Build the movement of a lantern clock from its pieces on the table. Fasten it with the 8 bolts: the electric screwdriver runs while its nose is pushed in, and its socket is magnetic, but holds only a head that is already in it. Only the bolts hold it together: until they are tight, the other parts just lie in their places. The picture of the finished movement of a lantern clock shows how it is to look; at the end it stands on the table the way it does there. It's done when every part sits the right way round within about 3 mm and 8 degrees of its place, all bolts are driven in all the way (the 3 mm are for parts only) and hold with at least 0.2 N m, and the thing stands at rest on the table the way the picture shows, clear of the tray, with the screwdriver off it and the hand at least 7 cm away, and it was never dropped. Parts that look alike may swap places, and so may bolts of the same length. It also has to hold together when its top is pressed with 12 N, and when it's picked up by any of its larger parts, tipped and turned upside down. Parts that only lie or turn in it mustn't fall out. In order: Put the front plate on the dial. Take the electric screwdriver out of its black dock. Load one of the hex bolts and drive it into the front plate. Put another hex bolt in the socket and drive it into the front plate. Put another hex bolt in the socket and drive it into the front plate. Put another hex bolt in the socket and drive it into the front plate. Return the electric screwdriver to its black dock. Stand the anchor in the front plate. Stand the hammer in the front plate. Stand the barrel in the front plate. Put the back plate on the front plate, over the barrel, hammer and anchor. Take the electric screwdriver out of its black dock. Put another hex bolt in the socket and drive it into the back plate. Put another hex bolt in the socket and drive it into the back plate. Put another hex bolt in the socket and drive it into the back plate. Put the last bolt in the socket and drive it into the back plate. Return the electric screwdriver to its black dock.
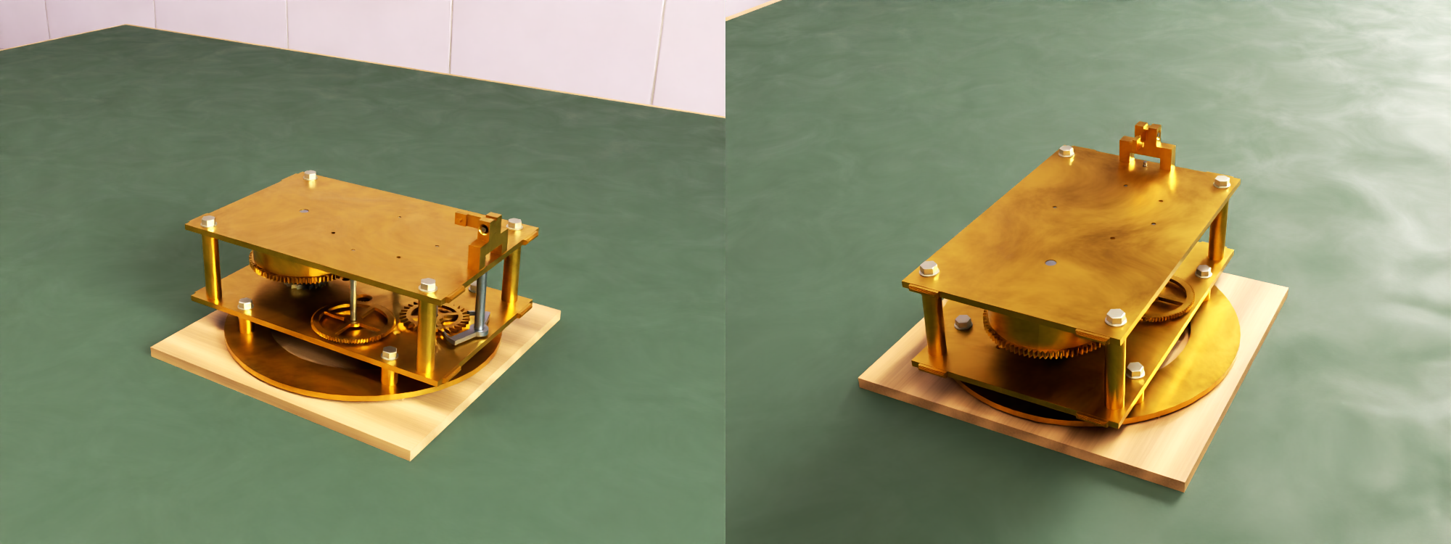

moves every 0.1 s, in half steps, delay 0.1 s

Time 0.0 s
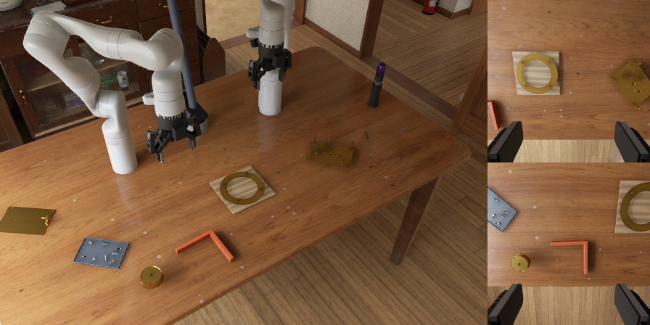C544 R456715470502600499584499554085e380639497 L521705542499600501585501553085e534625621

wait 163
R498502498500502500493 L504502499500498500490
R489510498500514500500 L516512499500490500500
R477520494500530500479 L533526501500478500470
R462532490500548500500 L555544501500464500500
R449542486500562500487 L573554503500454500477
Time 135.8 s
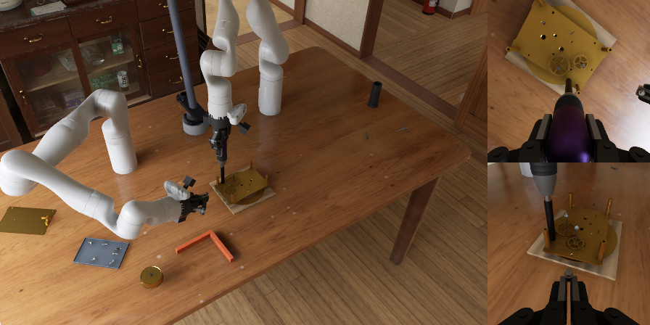C544 R470782492554550567578498438002e354712453 L481753523501600499463499407033e499639592

hold
hold
hold
hold
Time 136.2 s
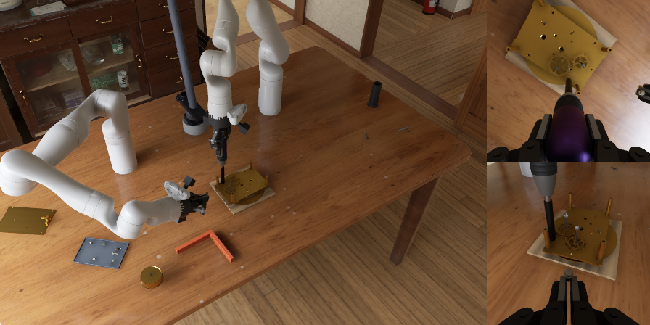C544 R470782492554550567578498438002e354712453 L481753523501600499463499407033e499639592

hold
hold
hold
hold
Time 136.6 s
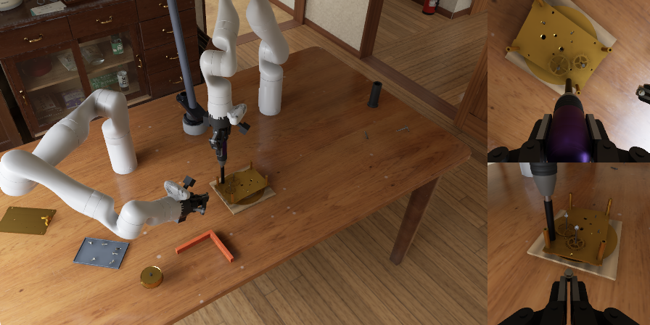C544 R470782492554550567578498438002e354712453 L481753523501600499463499407033e499639592

hold
hold
hold
hold
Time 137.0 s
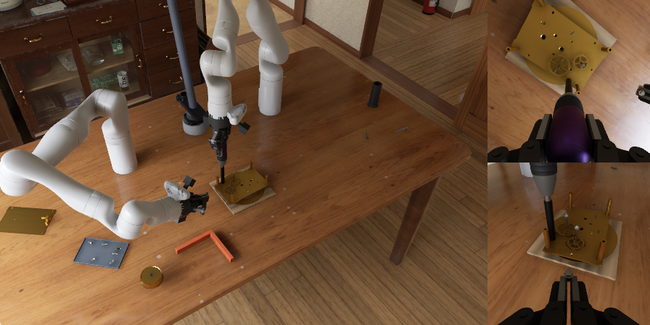C544 R470782492554550567578498438002e354712453 L481753523501600499463499407033e499639592

hold
hold
hold
hold
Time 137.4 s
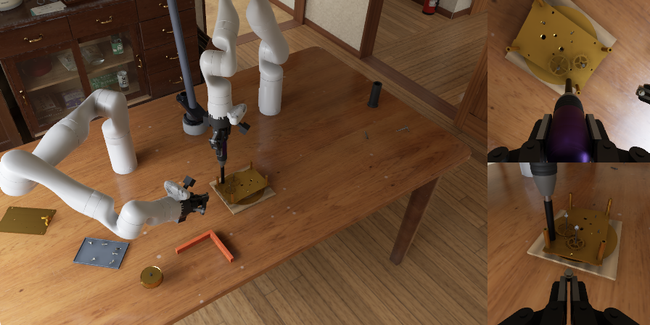C544 R470782492554550567578498438002e354712453 L481753523501600499463499407033e499639592

hold
hold
hold
hold
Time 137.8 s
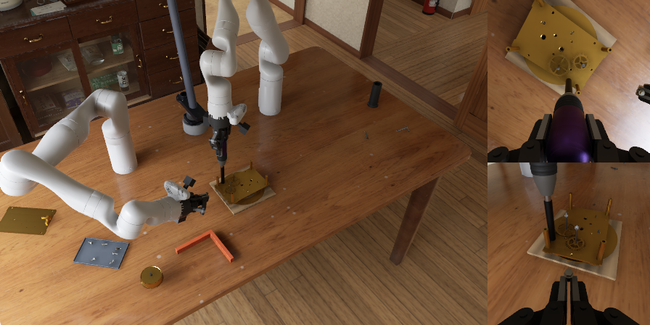C544 R470782492554550567578498438002e354712453 L481753523501600499463499407033e499639592

hold
hold
hold
hold
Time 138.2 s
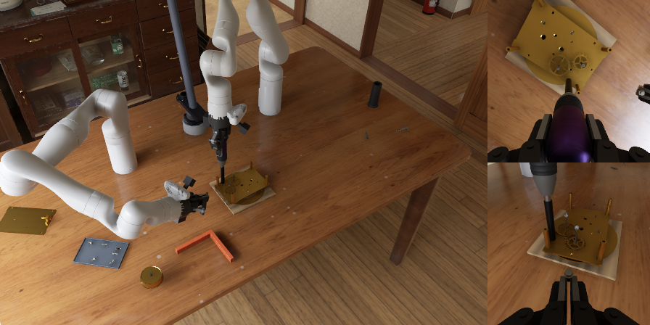C544 R470782492554550567578498438002e354712453 L481753523501600499463499407033e499639592

hold
hold
hold
hold
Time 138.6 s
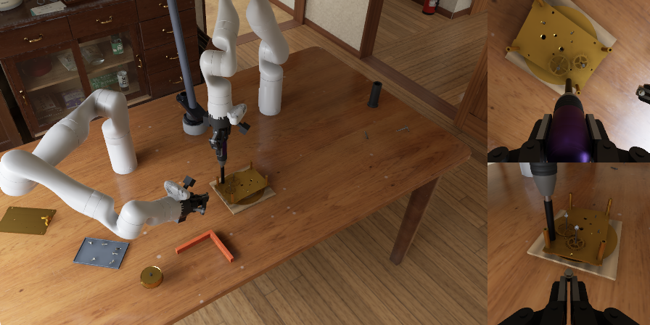C544 R470782492554550567578498438002e354712453 L481753523501600499463499407033e499639592

hold
hold
hold
hold
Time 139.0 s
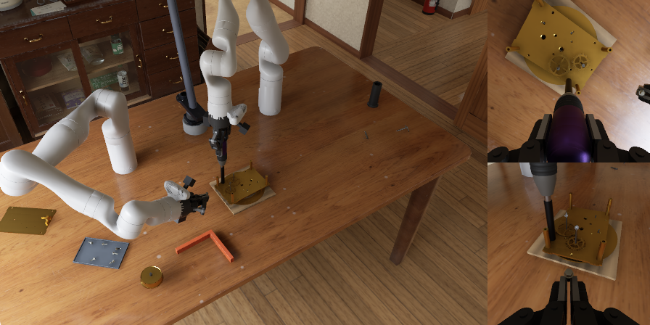C544 R470782492554550567578498438002e354712453 L481753523501600499463499407033e499639592

hold
hold
hold
hold
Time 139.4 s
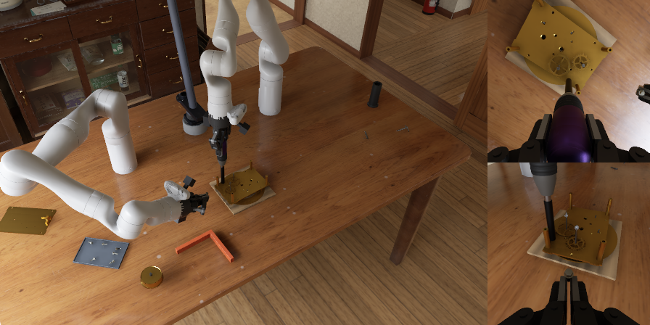C544 R470782492554550567578498438002e354712453 L481753523501600499463499407033e499639592

hold
hold
hold
hold
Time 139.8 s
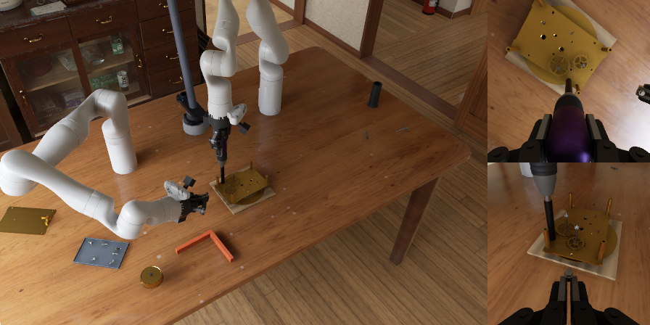C544 R470782492554550567578498438002e354712453 L481753523501600499463499407033e499639592

hold
hold
hold
hold
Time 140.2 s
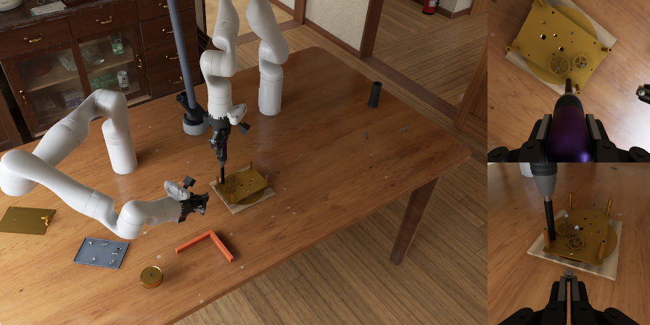C544 R470782492554550567578498438002e354712453 L481753523501600499463499407033e499639592

hold
hold
hold
hold
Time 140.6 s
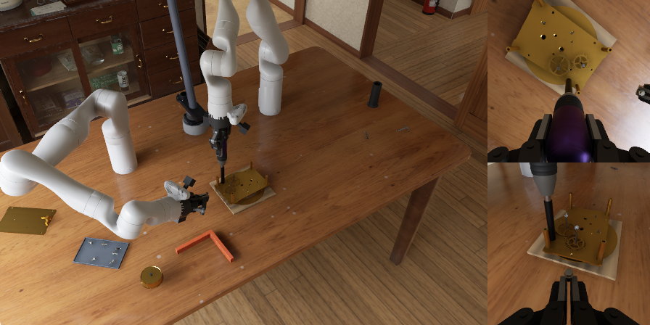C544 R470782492554550567578498438002e354712453 L481753523501600499463499407033e499639592

hold
hold
hold
hold
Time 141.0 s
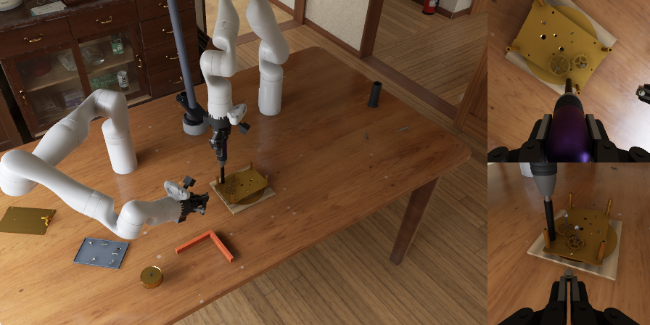C544 R470782492554550567578498438002e354712453 L481753523501600499463499407033e499639592

hold
hold
hold
hold
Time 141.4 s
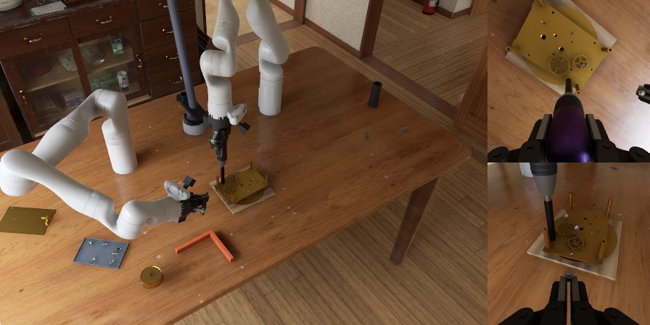C544 R470782492554550567578498438002e354712453 L481753523501600499463499407033e499639592

hold
L500510502
L500508500
L500506498
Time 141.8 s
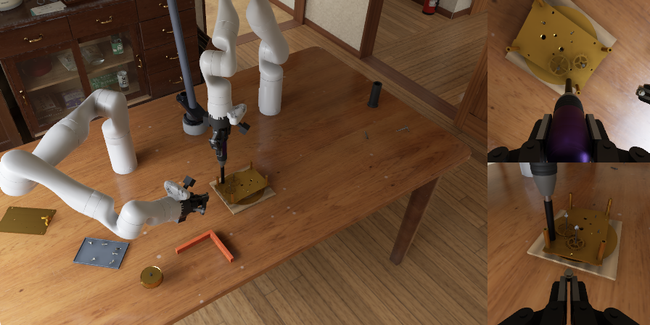C544 R470782492554550567578498438002e354712453 L481753523501600499463500407033e499639592

L498504498
hold
L500504500
L500502500
